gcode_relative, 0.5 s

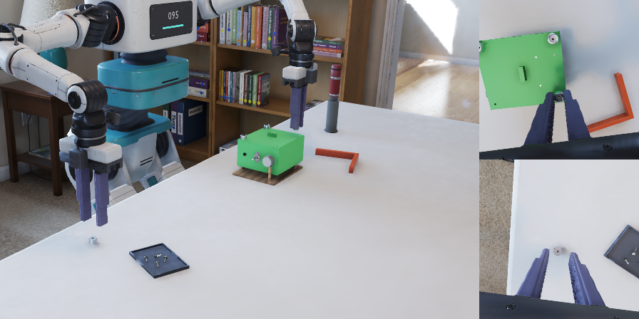R 380 -591 60, 0 0 -100, 100 0 0, 34. L 527 73 135, 0 0 -100, 0 100 0, 17. Camera 1226 -1449 615, -47 81 -34, 86 51 3

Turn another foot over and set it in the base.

T2 G91 G1 X7.3 Y2.9 Z-8.2 A0.0 B0.0 C0.0 S0.0
